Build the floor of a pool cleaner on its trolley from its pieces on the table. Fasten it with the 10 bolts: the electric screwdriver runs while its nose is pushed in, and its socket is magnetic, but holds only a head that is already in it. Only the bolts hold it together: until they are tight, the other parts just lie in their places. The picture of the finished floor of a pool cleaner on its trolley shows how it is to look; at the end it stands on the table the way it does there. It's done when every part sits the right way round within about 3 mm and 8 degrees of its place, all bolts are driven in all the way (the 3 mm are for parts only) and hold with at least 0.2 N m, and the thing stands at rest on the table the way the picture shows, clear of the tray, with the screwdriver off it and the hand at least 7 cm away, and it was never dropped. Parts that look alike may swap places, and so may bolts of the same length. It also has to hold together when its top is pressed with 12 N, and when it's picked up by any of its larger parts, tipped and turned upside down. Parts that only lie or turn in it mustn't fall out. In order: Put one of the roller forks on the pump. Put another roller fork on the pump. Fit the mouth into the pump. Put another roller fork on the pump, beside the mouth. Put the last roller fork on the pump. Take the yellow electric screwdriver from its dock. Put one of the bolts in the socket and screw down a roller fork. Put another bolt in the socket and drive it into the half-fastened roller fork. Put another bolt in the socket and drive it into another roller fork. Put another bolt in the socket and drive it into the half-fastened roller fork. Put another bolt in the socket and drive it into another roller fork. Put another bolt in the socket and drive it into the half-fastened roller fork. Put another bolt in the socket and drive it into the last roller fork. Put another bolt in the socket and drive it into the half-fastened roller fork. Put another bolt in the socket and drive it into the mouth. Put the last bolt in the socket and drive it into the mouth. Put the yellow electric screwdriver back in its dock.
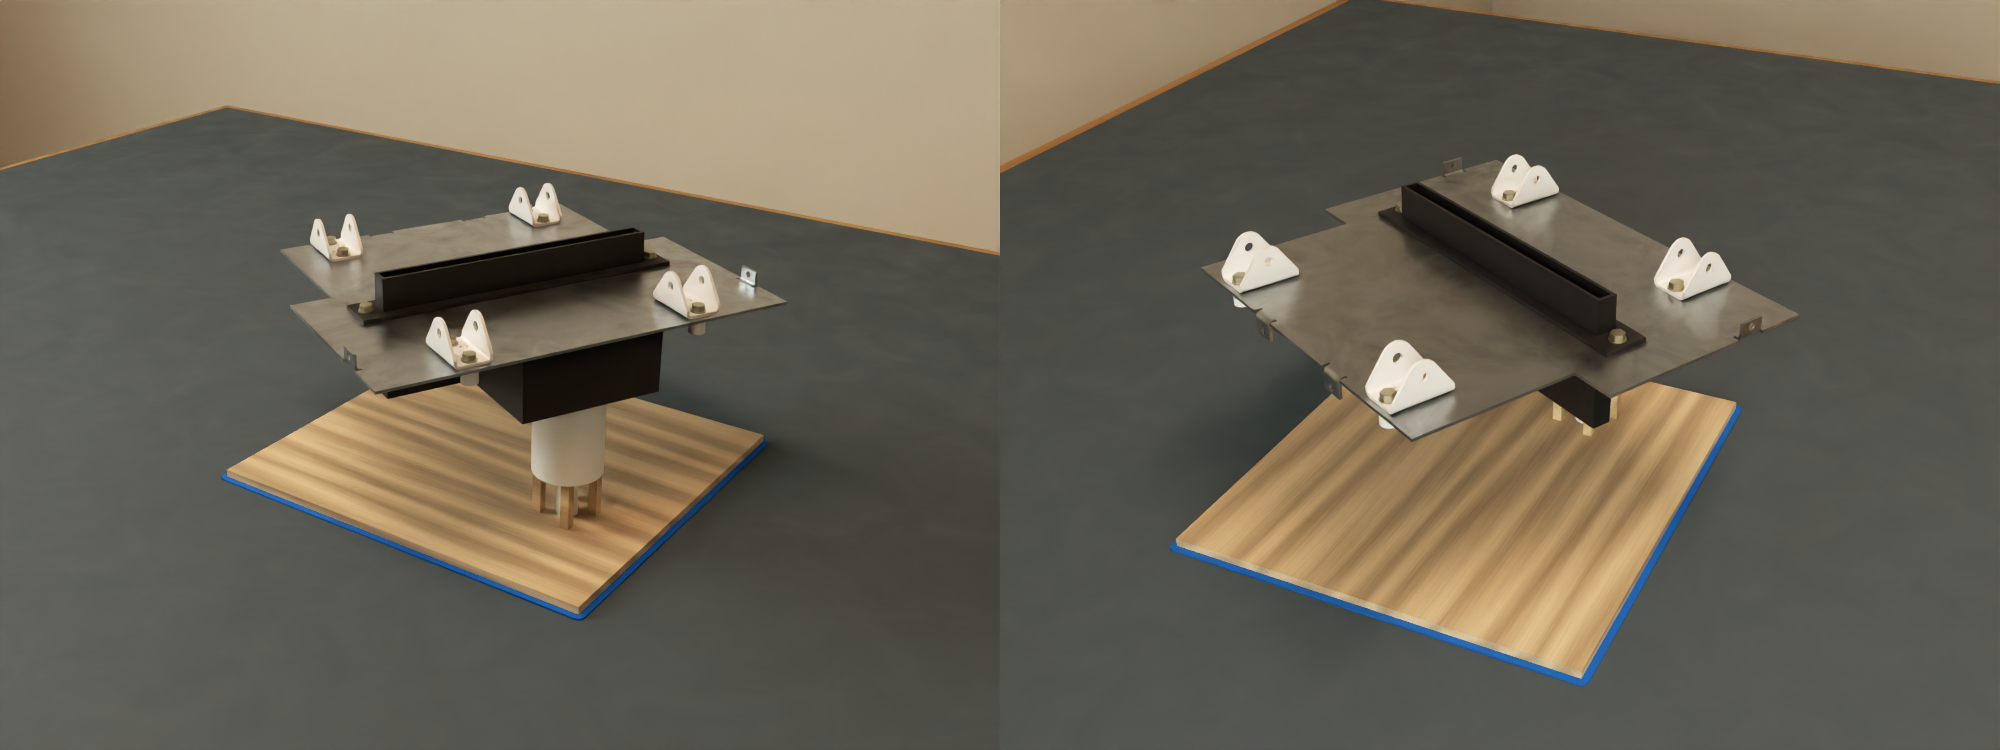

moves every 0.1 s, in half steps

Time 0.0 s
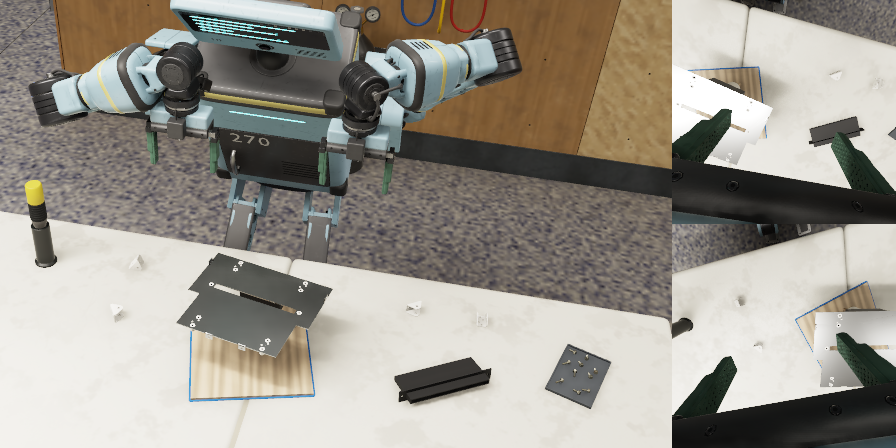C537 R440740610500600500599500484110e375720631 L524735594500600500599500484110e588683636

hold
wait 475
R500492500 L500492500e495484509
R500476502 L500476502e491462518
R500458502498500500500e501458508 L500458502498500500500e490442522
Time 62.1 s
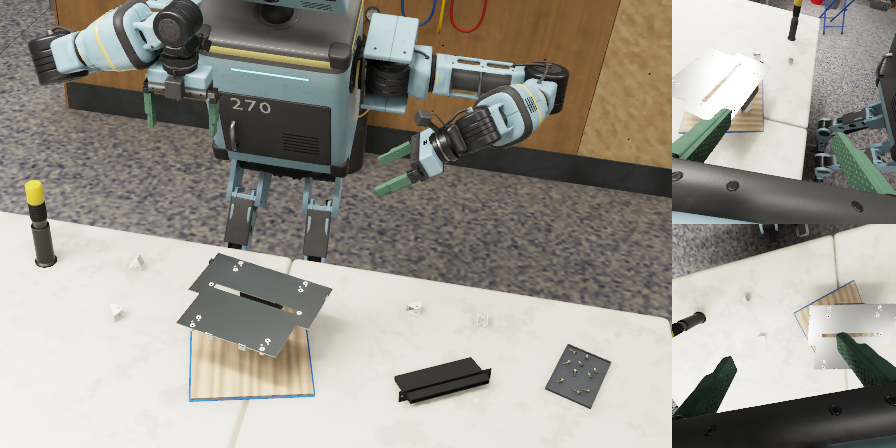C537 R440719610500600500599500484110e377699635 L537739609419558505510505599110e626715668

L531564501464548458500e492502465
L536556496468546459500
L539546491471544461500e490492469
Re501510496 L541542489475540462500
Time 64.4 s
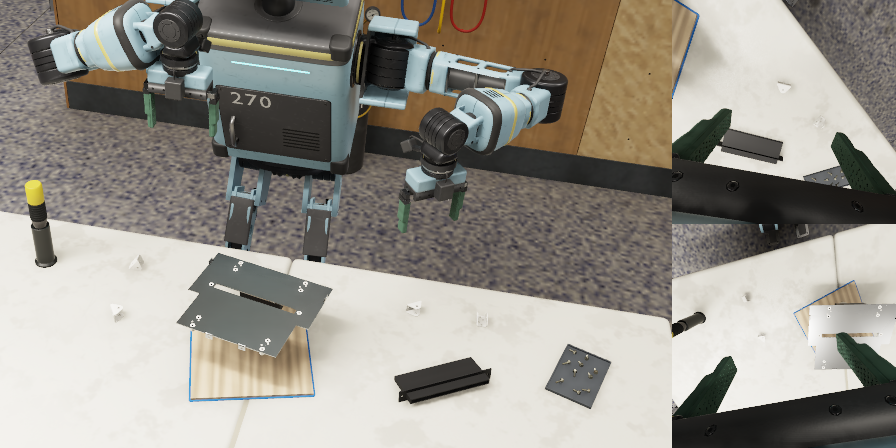C537 R440719610500600500599500484110e376699636 L564760600500600500590500543110e621711652

L500502500500500500496
L498510500
L498522502500500500487
L500544500
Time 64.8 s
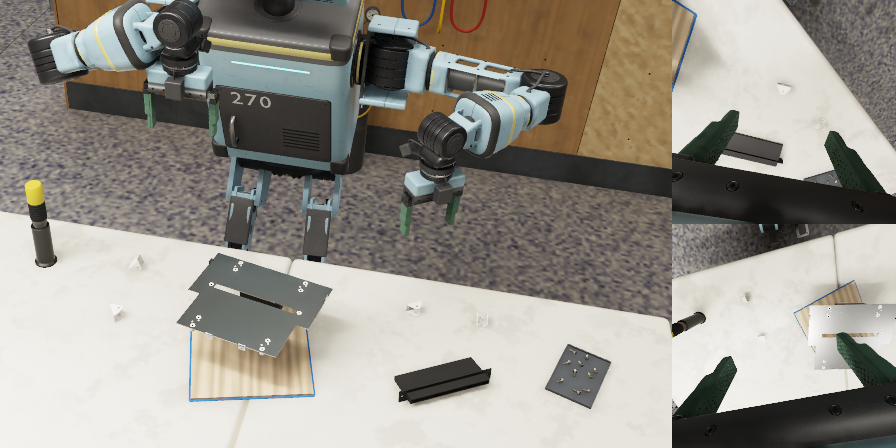C537 R440719610500600500599500484110e376699636 L563764600500600500590500543095e621711652

L500568498500500500485
L502588498
L502600500500500500485
L502600500
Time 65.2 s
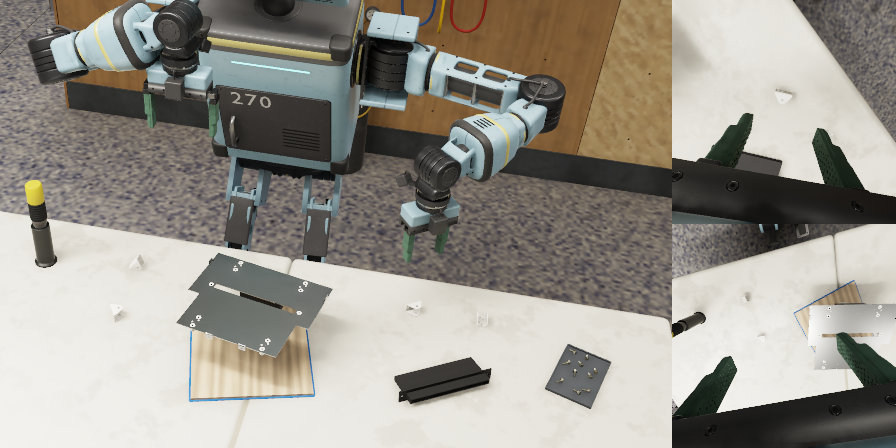C537 R440719610500600500599500484110e376699636 L564783600500600501590499543066e621715651

L500596500500500500490
L500588500
L498578500498502500496e491512481
L498558502
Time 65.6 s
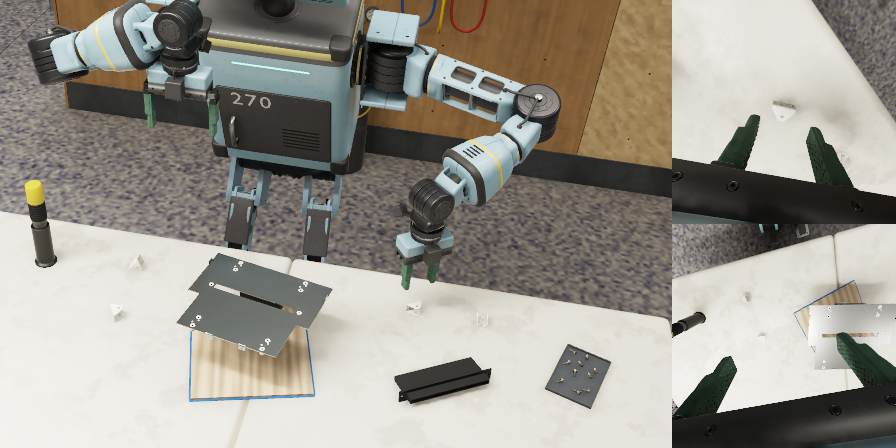C537 R440719610500600500599500484110e376699636 L564802600501600501591499542052e619719647

L500536502500500500500
L500518502
hold
hold
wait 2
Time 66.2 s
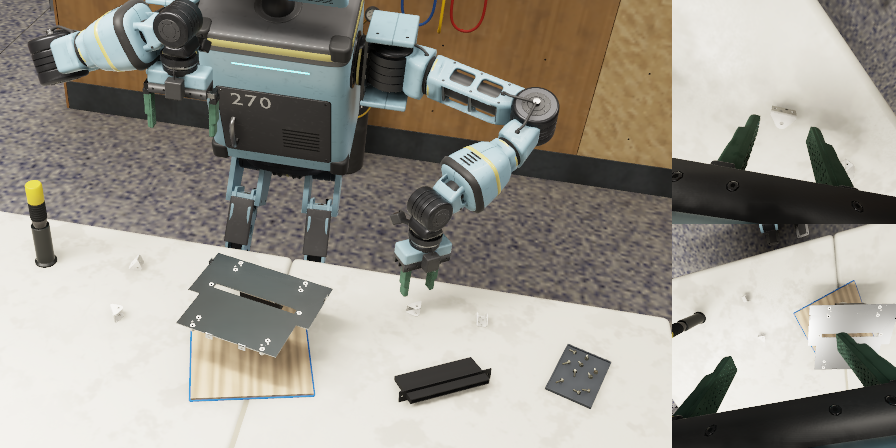C537 R440719610500600500599500484110e377699636 L564805601501600501591499542052e618720646

hold
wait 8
L500508500
L500518500
L500534500
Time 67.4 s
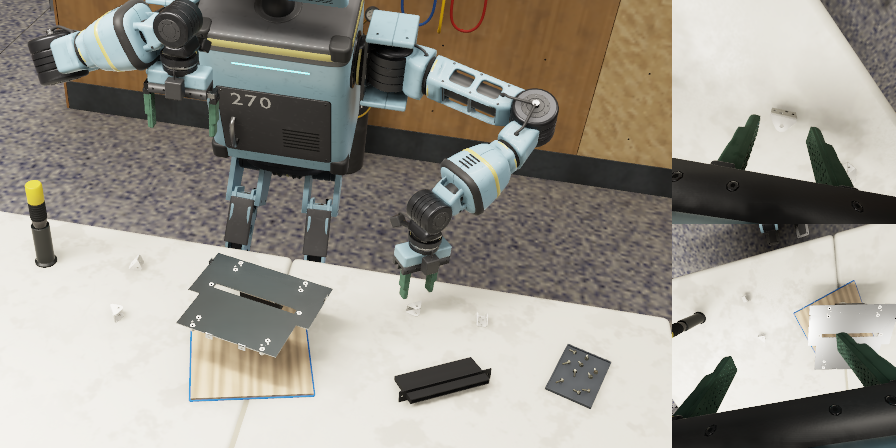C537 R440719610500600500599500484110e377699636 L564808601501600501591499542052e618721645

L498550498498500500500
L498550498
L498538498
L500526500
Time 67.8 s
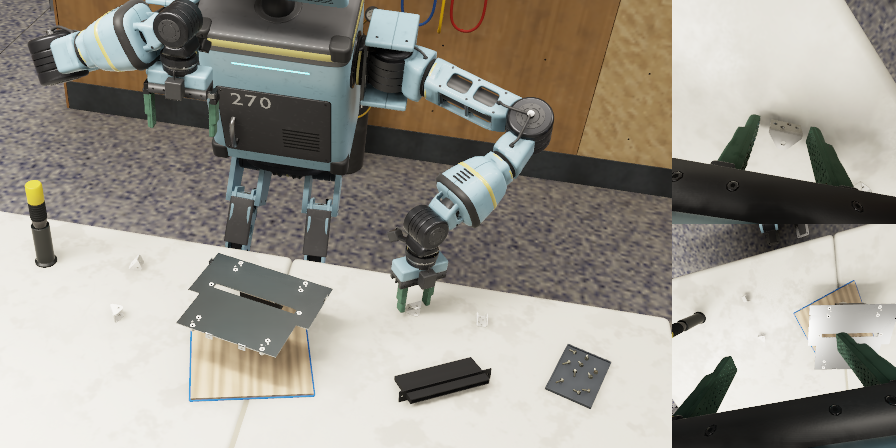C537 R440719610500600500599500484110e377699636 L563818600501600500591499542052e616724642

L500516500
L502508500
hold
hold
L500500500500500500495
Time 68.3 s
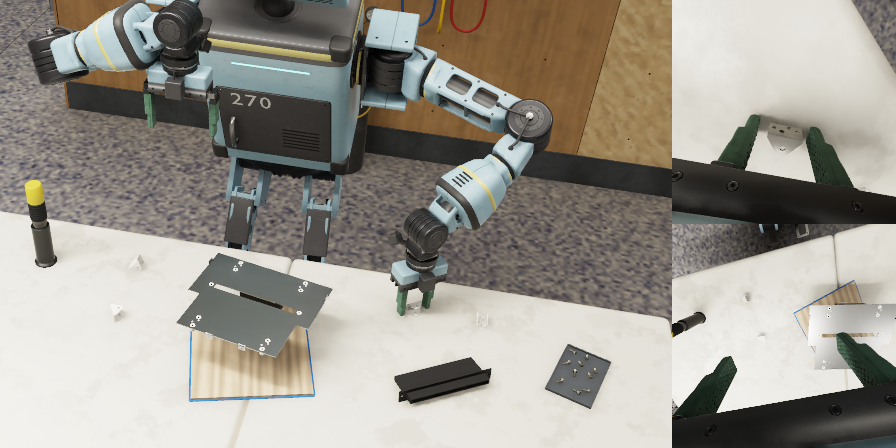C537 R440719610500600500599500484110e377699636 L563819600500600500591500542052e615725641

hold
hold
hold
L500500500500500500485
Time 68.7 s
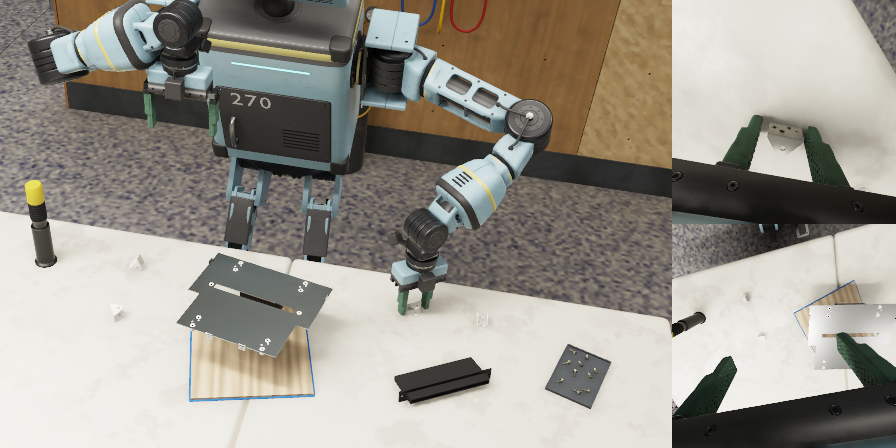C537 R440719610500600500599500484110e377699636 L563819600500600500591500542047e615725641

hold
hold
hold
L500500500500500500491
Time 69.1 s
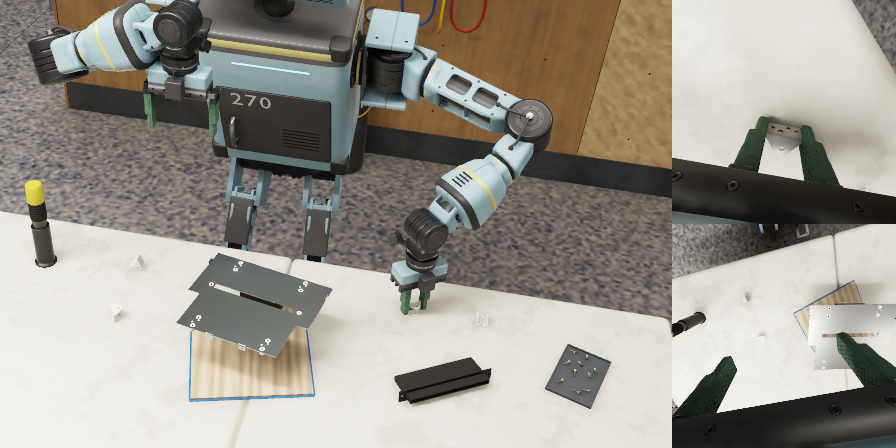C537 R440719610500600500599500484110e377699636 L563819600501600500591500542034e615725641

hold
hold
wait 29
R502504498502504500500e496494503 L500496500
R503510493504514497500e493486507 L500490500e500492502
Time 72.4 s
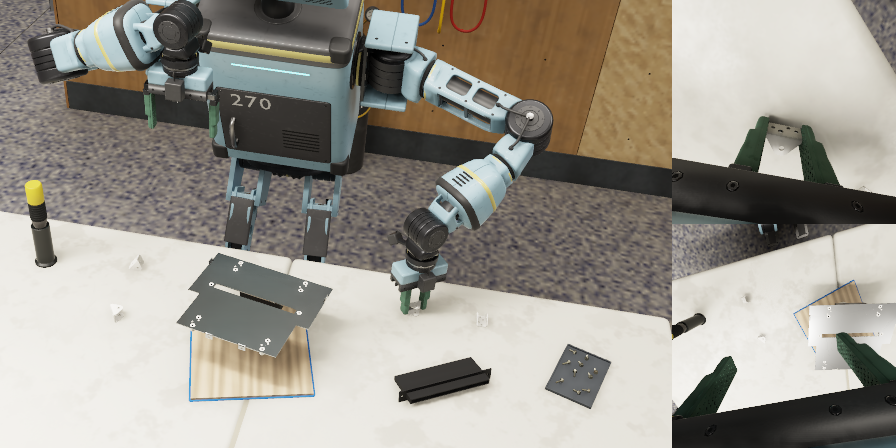C537 R440720609500600501598500481110e376698636 L563819601501600500591499542034e615725642

R506516489507526493491e490478512 L494478499498504500500
R511524482510540490500e491466516 L483464497496508503500e503484504
R514542475518556489489e497486507 L467458500495514505500
R521534468520568488500 L445436486490522510500
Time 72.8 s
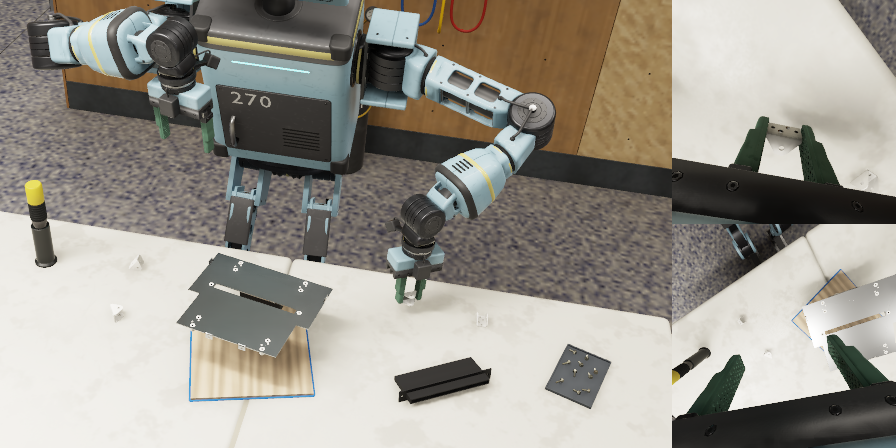C537 R443725605509599509586497448091e375693638 L558810599497600496594504535034e616722643

R520554464527574489491 L429442490490528512500
R520550462529576491500 L421436488486532513500
R518546464529574493491e512524488 L421434488484534513500
R518544466532568496500 L421436488484532511500
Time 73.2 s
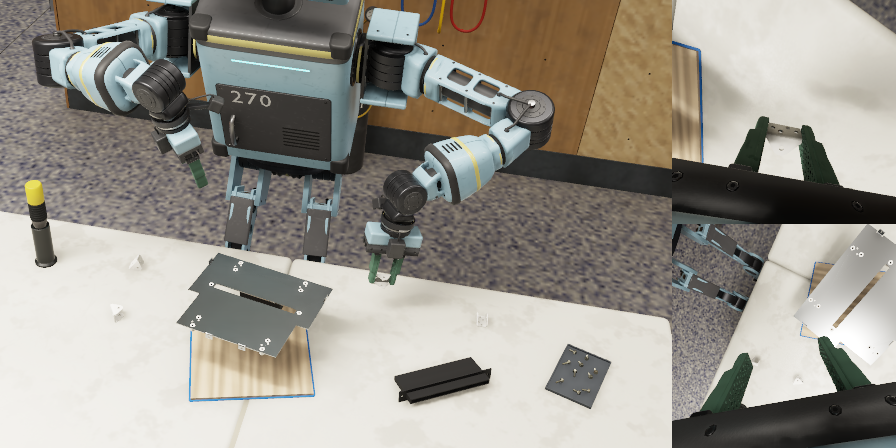C537 R447736597524595522545509411073e377700635 L541796597486598487598515510034e614719639

R518542464534566498491 L418436486482532511500
R518548462538568499500 L420440486481532509500
R520544462541568503490 L418436482479532510500
R522546462544568506500 L414436483477532510500
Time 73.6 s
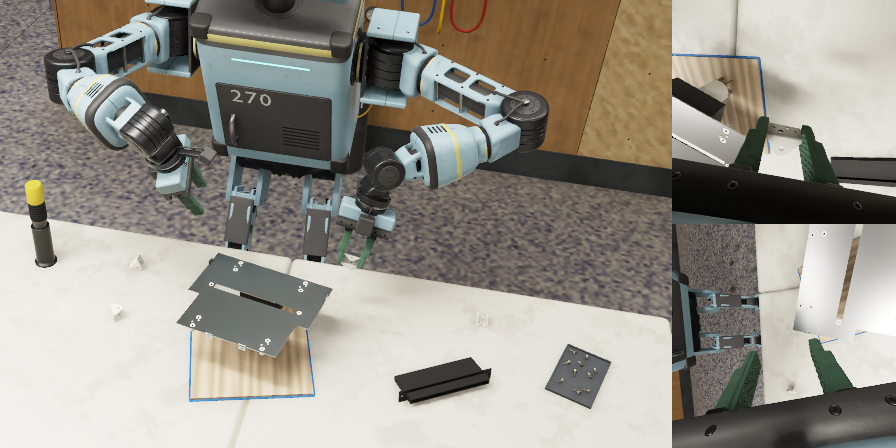C537 R451746588538586534497538408054e383706631 L523782594475594478596522484034e609716633

R522548462546566508491 L414444483477532508500
R522546462548564510500 L412456483477532506500
R518542466546556510491 L408470484477530506500e450490450
R515534473540546509500e544524482 L404480485477528506500
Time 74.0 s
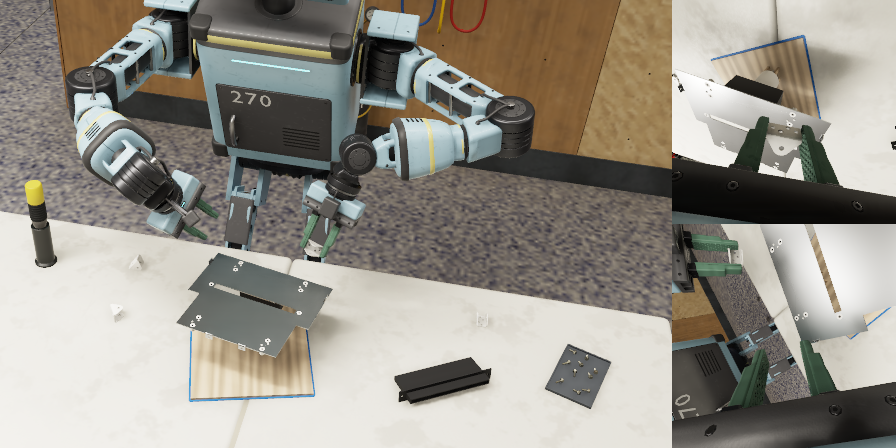C537 R456756581550575544457565438036e394714626 L504774590465588469588521458034e600714623

R513526479530534507500 L404486485474528505500
R507512484519522505500 L401486483472528505500
R503514493513512502500 L400494483472528505500
L395494480470528503500
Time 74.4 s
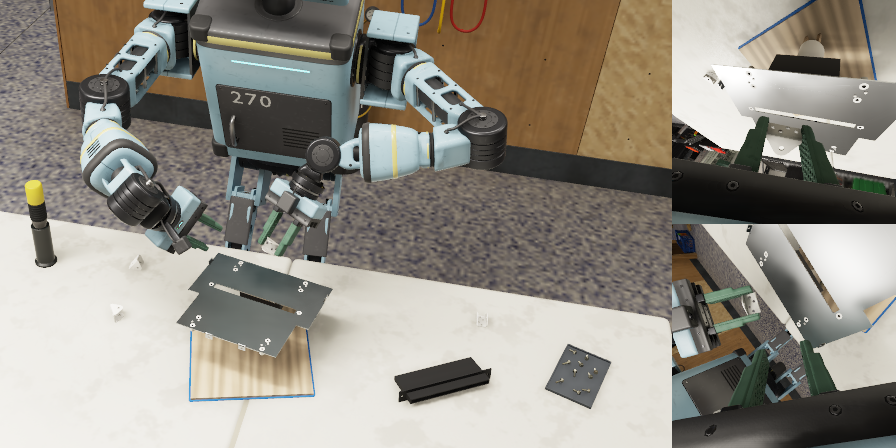C537 R457759578554570546447571455036e400717624 L482771586454580460576512437034e585715612

L401494481472524503500
L416494485476520502500e434504471
L439494489480516502500
L462496493488510500500
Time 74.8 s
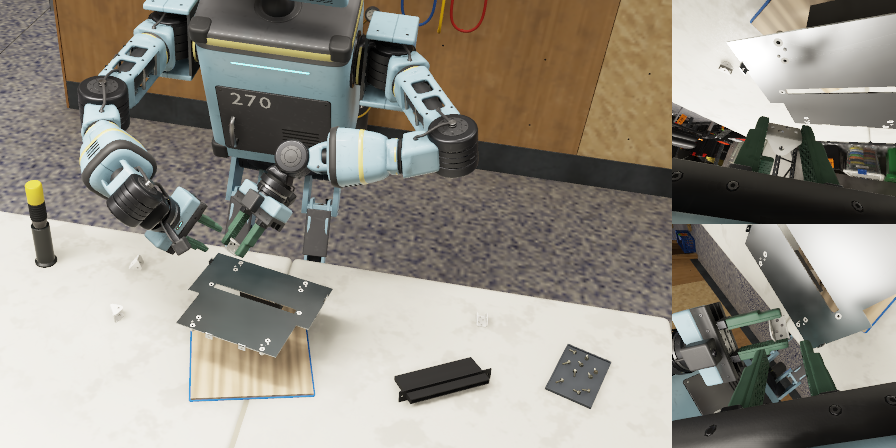C537 R457759578554570546447571454036e400717624 L465770583448572455566501425034e571716606

L479496496494504501500
L491500497498502500500
L498500500
hold
hold
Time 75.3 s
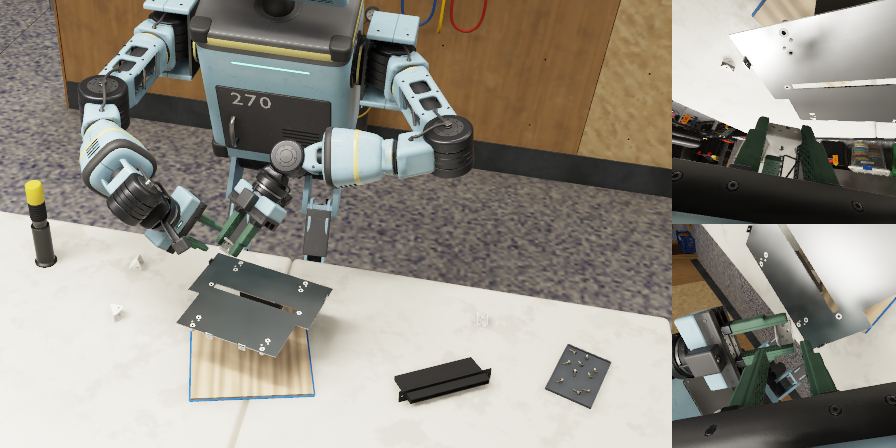C537 R457759578554570546447571454036e400717624 L463770583447571454565500424034e568717605

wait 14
R502502502
R505508505
R510516510
R519528517
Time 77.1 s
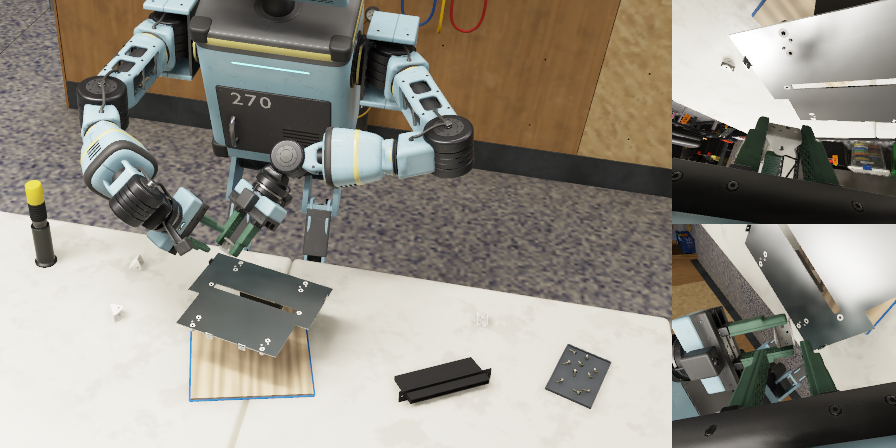C537 R458761579554570546447571454036e399718625 L463770583447571454565500424034e568717605

R524532520
R522530518
R517522513
R512514508
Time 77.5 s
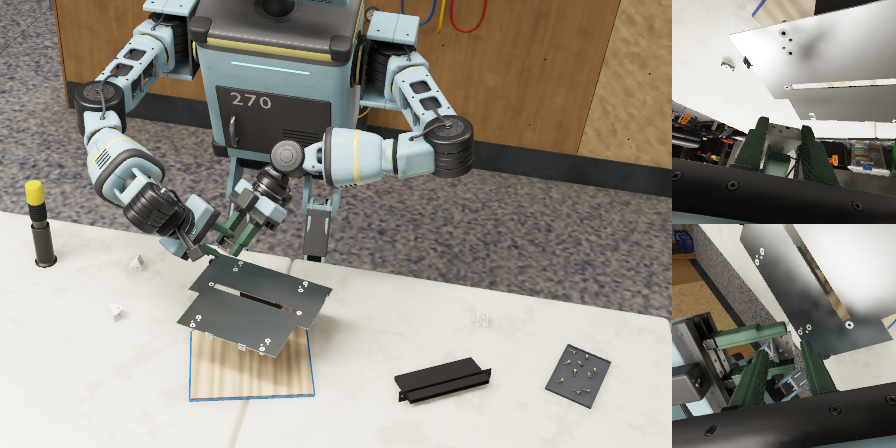C537 R463767583554570546447571454036e397721625 L463770583447571454565500424034e568717605

R507508505
hold
hold
R500500500500500500496
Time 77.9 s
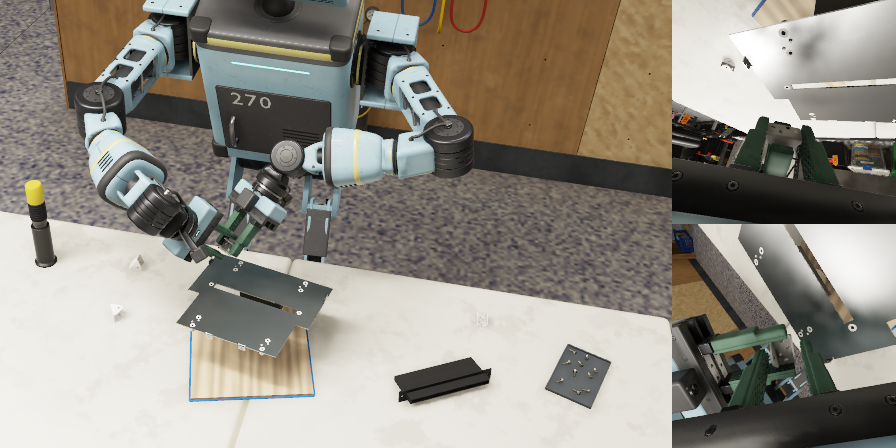C537 R464768583554570546447571454036e397722625 L463770583447571454565500424034e568717605

hold
hold
hold
R500500500500500500487
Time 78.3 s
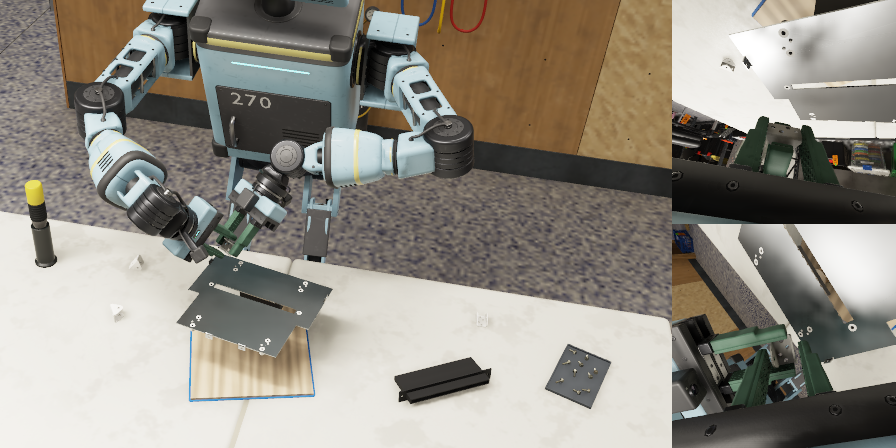C537 R464768583554570546447571454025e397722625 L463770583447571454565500424034e568717605

hold
R500500500500500500490
hold
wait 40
L500500500500500500514
